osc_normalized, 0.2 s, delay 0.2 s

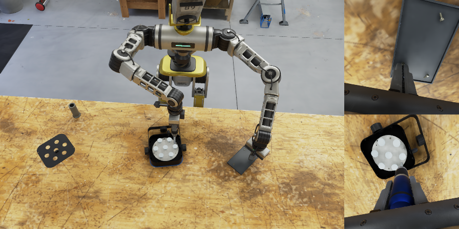R 463 -17 203, 0 0 -100, -100 1 0, 34. L 507 402 15, -2 2 -100, -70 -71 0, 2. Base. Camera 1158 27 1245, -59 -5 -81, -8 100 0

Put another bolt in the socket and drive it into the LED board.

[0.000, 0.000, 0.000, 0.000, 0.000, 0.000, 0.56, 0.001, -0.005, 0.090, -0.053, -0.036, -0.013, 1.00, 0.000, 0.000, 0.000]
